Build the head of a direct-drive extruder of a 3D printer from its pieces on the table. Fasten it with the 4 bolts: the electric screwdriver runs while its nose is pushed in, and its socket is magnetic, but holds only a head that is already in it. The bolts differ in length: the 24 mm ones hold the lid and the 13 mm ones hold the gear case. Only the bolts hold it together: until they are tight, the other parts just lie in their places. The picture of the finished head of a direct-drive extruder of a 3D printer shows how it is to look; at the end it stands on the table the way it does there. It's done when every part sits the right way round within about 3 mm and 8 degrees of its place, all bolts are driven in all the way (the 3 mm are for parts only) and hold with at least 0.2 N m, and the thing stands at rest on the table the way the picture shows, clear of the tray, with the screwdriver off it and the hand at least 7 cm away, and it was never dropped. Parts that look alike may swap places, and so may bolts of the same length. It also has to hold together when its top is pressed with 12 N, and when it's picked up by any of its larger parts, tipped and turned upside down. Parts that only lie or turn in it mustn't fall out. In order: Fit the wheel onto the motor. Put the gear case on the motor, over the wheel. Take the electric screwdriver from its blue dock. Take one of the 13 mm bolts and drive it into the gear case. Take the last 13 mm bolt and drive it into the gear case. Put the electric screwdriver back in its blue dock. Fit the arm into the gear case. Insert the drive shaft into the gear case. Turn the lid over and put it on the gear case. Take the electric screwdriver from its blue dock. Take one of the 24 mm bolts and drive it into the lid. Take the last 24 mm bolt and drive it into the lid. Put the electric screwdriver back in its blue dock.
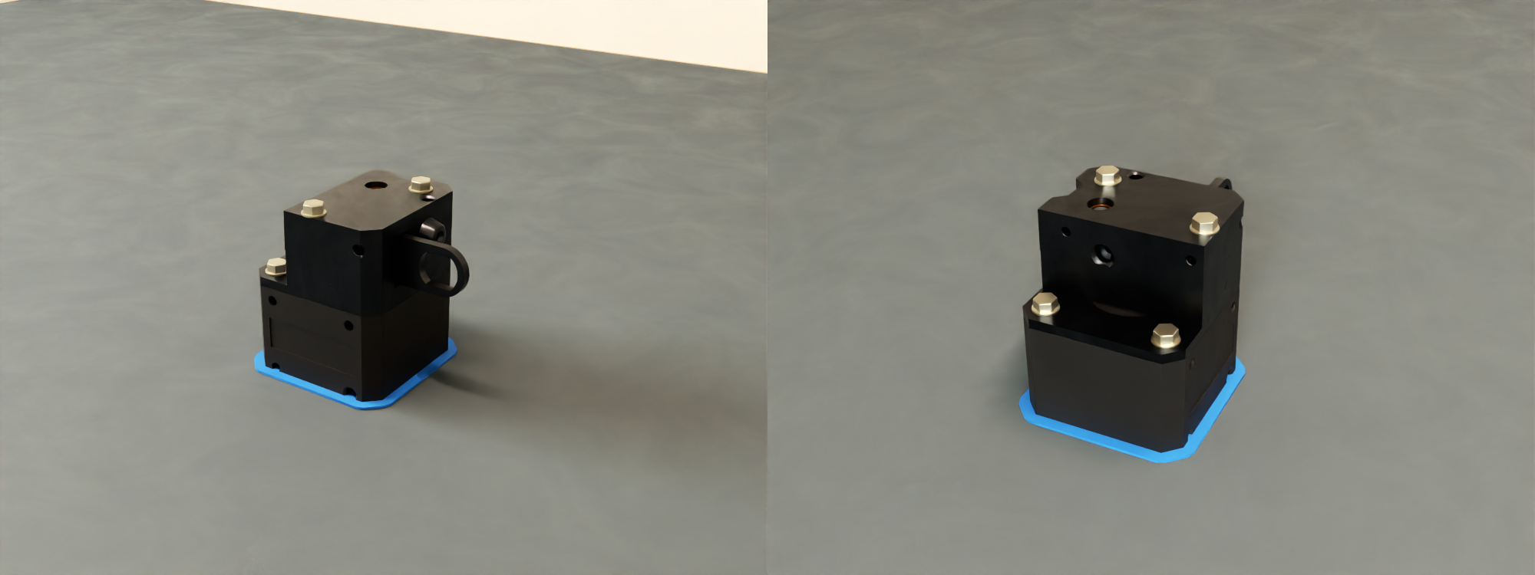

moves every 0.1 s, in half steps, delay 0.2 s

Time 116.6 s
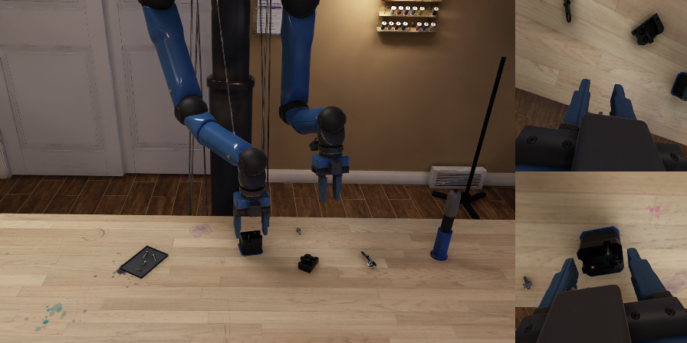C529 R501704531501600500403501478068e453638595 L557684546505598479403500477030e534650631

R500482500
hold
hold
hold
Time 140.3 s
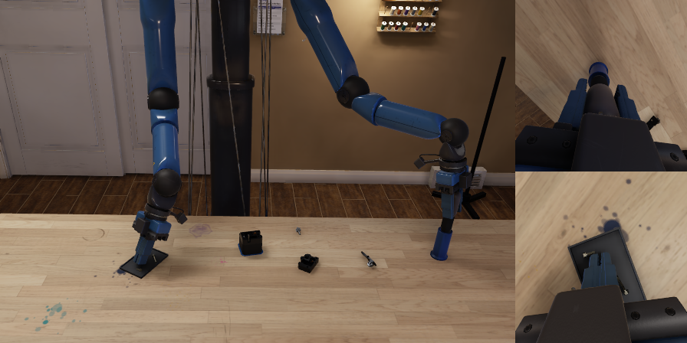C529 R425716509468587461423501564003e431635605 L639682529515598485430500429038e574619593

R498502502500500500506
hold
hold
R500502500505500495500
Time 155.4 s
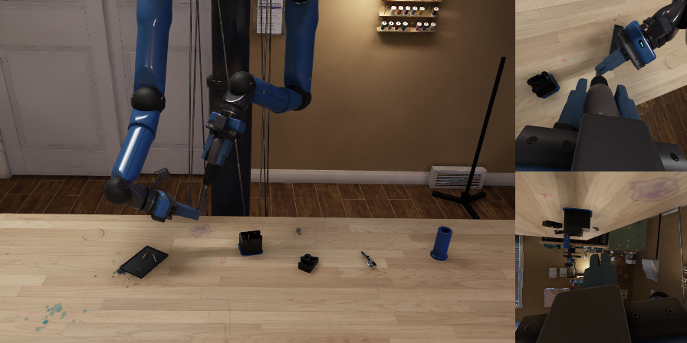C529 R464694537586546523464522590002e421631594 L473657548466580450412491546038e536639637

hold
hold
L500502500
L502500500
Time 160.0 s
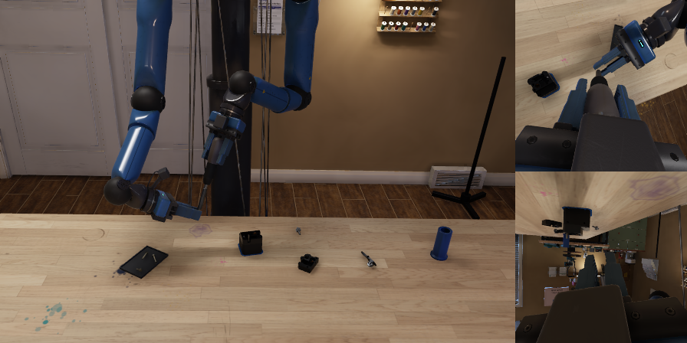C529 R464694537586545524463522590014e422631594 L473657549466580450412491546038e536639637

R455496475506512523500 L521482503504498497500
R454508467512520534500 L531488493507494493500
R455520463514528544500 L544502482510492488500
R457526463514534548500 L552510475514492487500
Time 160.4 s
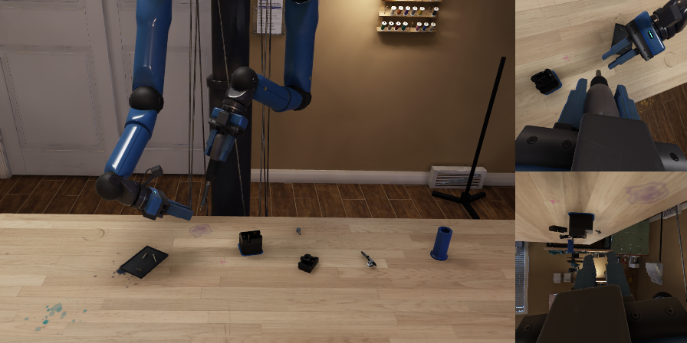C529 R457692533583552521466517592018e420631594 L475654549467581452411491545038e536639637

R459528462516536546500 L558514472516490487500
R457528463516538544500 L558512474518490487500
R455526463514542544503 L559512476520490486500
R455526465511544543500 L557510478520490486500
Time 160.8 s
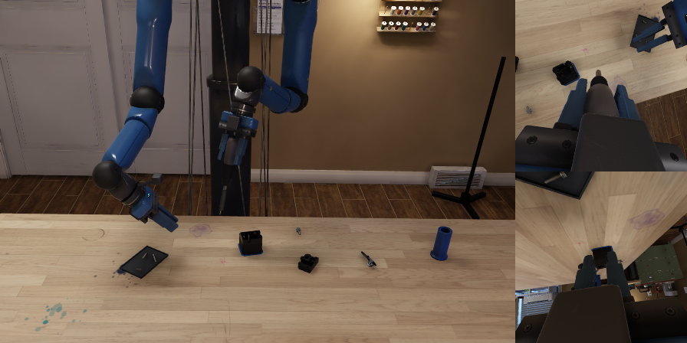C529 R447697525564576510487498599018e421632595 L486656545478588459408495539038e533639632

R457526463511544541504 L557512478520492486500
R457526461509544541500 L548518482519492491500
R455524461507546541500 L534524488515494493500
R455522465506544537500 L519528495510498496500
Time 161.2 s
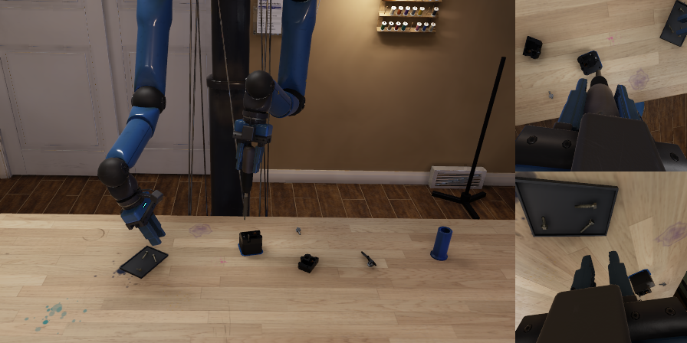C529 R437703517539592502522489597022e422631593 L499659539489596472405499532038e530638623

R458518469506542535500 L508526499
R463514476505534530500 L502522502
R475510484504524522500 L501516504
R486506492502514512500 L500508502
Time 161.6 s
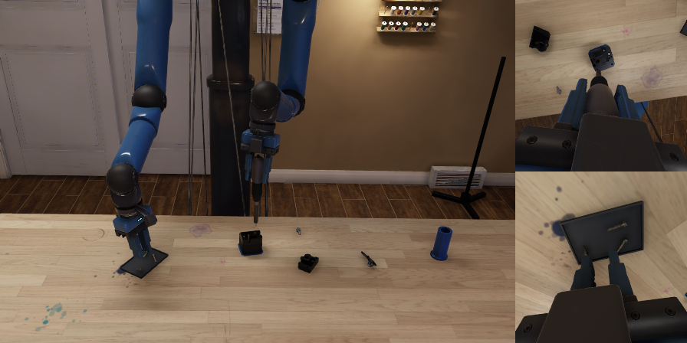C529 R428709508510599499555495583022e424627586 L504666537493598480404499529038e529638620

hold
hold
hold
hold
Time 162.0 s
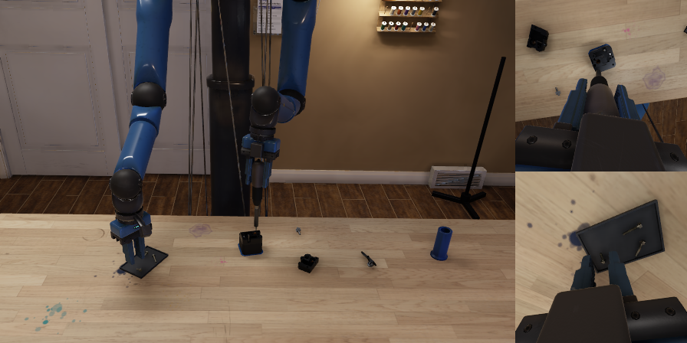C529 R424710506500600500565500576022e425624581 L505668538493598480404499529038e530638621

L500498502
hold
hold
hold
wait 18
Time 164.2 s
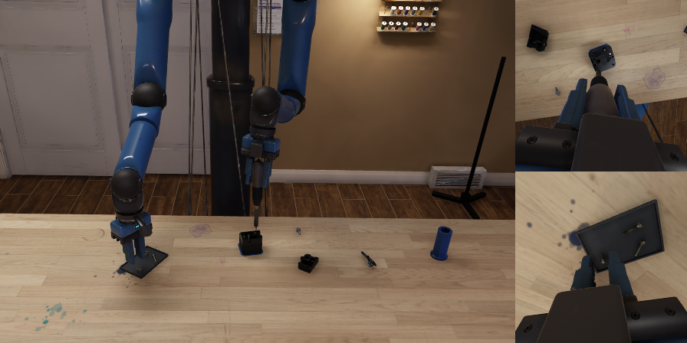C529 R424710506500600500565500576022e425624581 L505668538493598480404499529038e530638621

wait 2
L502500502
L503502504
L500502502
L500502500
hold
L500500500
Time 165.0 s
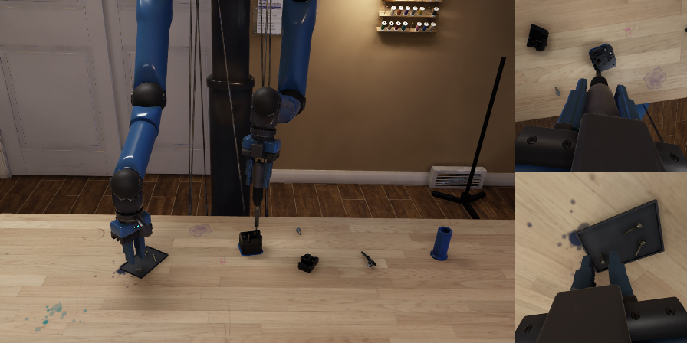C529 R424710506500600500565500576022e425624581 L505669538493598480404499529038e530638622

hold
L500500500
hold
L500500500
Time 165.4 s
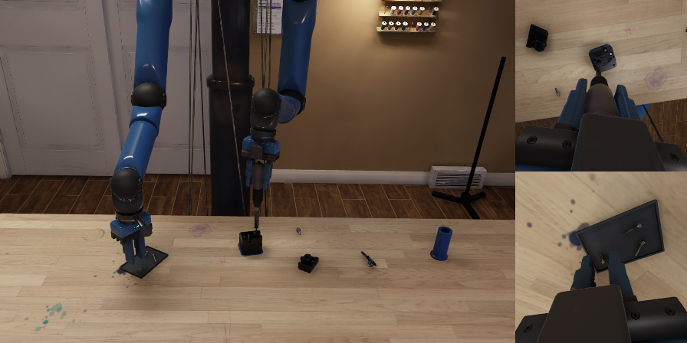C529 R424710506500600500565500576022e425624581 L505670538493598480404499529038e530638622

L498502500
hold
L500500502
hold
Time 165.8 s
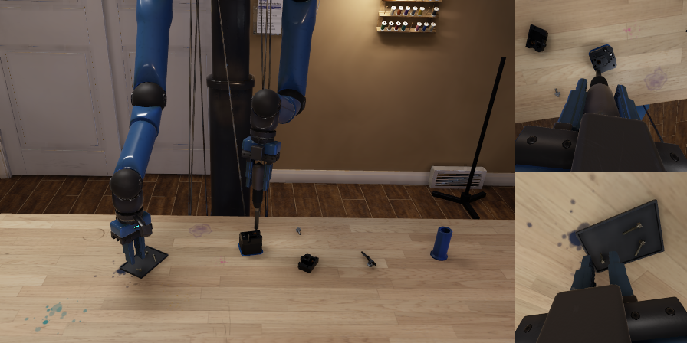C529 R424710506500600500565500576022e425624581 L505671537493598480404499529038e530638622

L500500502
L498500500
L498500500
L500500502
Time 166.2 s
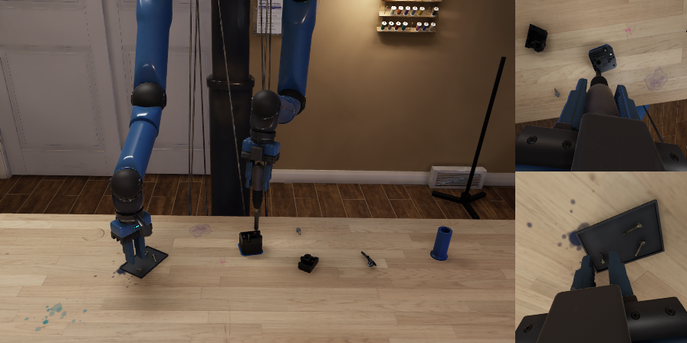C529 R424710506500600500565500576022e425624581 L505671538493598480404499529038e530638622

L500500502
hold
hold
hold
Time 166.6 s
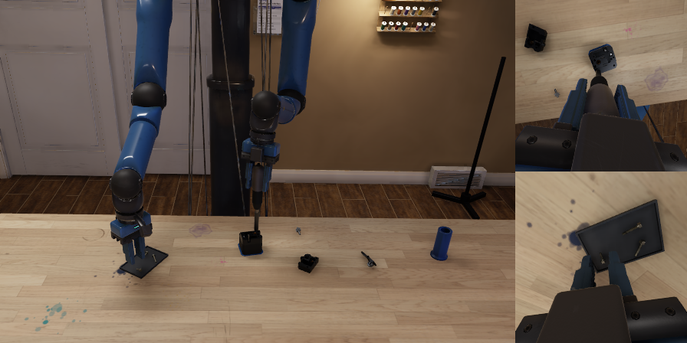C529 R424710506500600500565500576022e425624581 L505672538493598480404499529038e530638622

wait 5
L500500500
L500506500
L500508502
L498510502
hold
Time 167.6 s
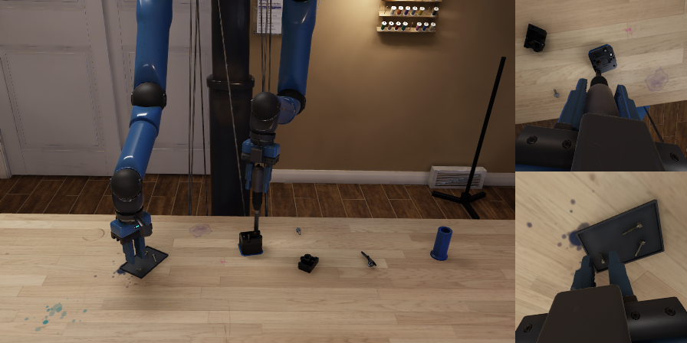C529 R424710506500600500565500576022e425624581 L505673538493598480404499529038e530638622

hold
L500508500
hold
hold
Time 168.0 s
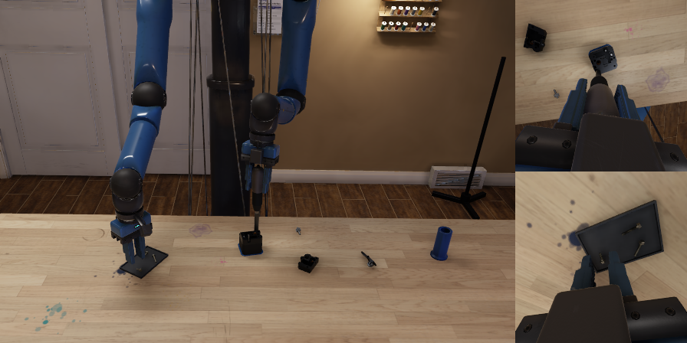C529 R424710506500600500565500576022e425624581 L505673538493598479404500529038e530638623

L500508502
hold
hold
L500508500
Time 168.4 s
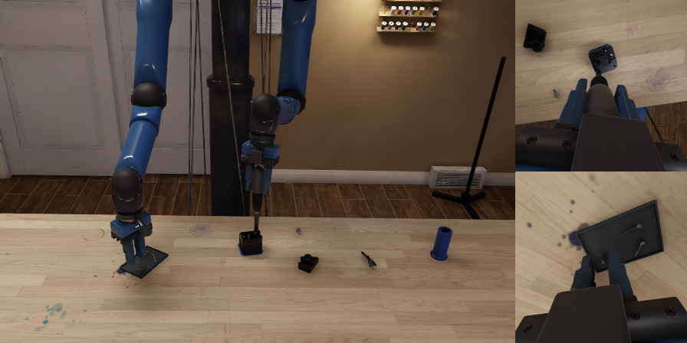C529 R424710506500600500565500576022e425624581 L505673538493598480404499529038e530638623

L500510500502500500500
hold
hold
hold
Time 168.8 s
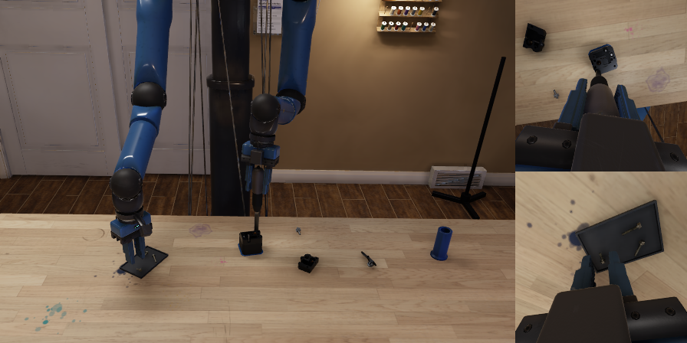C529 R424710506500600500565500576022e425624581 L505674538493598480404499529038e530638623

L500510502
hold
hold
L500510502
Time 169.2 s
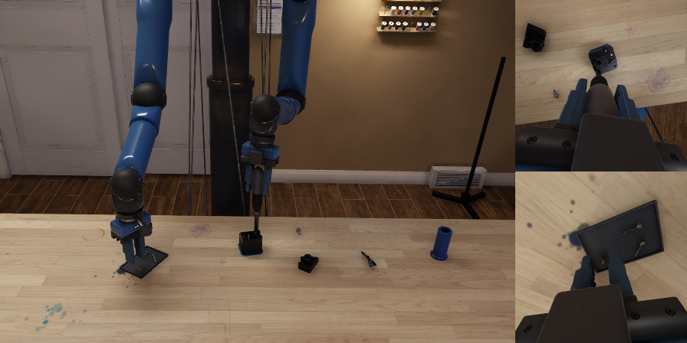C529 R424710506500600500565500576022e425624581 L505674538493598480404499529038e530638623

hold
hold
L500510502
hold
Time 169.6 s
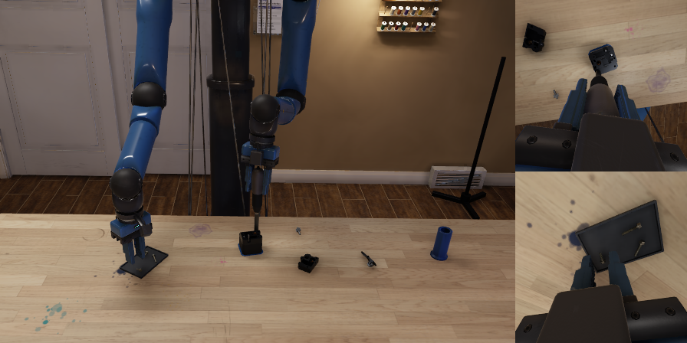C529 R424710506500600500565500576022e425624581 L505674538493598480404500529038e530638623

hold
L500510502
hold
L500510502
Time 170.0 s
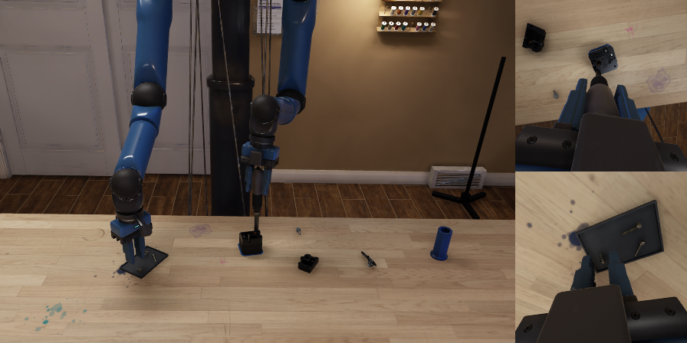C529 R424710506500600500565500576022e425624581 L505674538493598480404500529038e530638623

hold
hold
L500510502
hold
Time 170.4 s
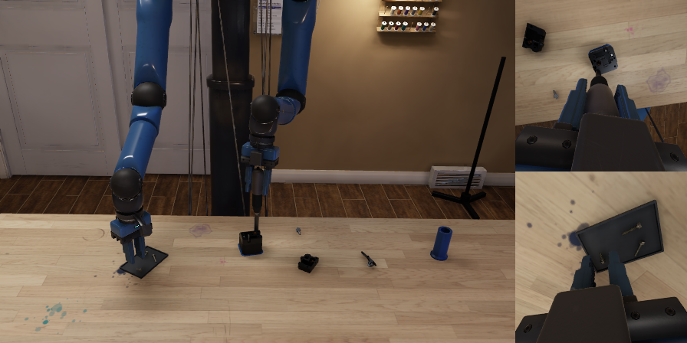C529 R424710506500600500565500576022e425624581 L505674538493598480404500529038e530638623

hold
hold
hold
hold
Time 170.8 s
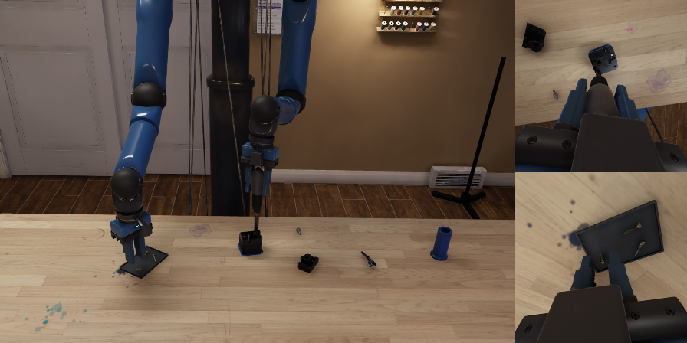C529 R424710506500600500565500576022e425624581 L505675538493598480404500529038e530639623

hold
hold
hold
L500510502
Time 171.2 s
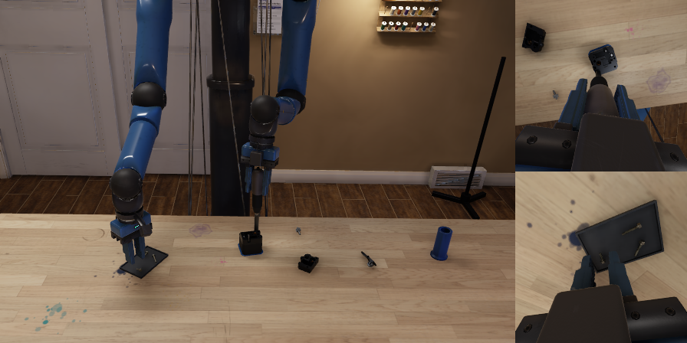C529 R424710506500600500565500576022e425624581 L505675538493598479404500529037e530639623

hold
hold
hold
R500500498
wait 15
R500500500500500500490
R500506500500494500500
R498518500500488502500
R498524500500484502500
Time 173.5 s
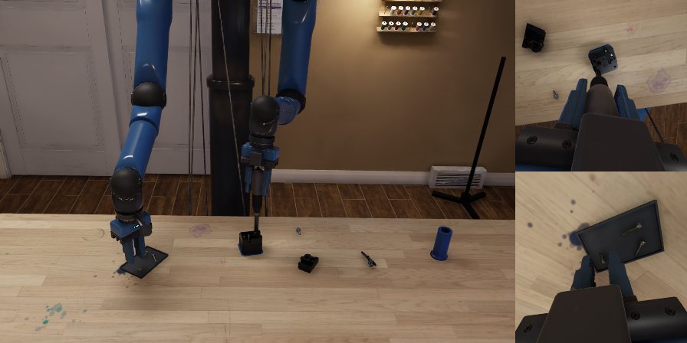C529 R424710506500600500565500576022e425624581 L505675538493598479404500529037e530638623

R498526498500482500500
R498524498500486500500
R500518498500492500500
R500512498
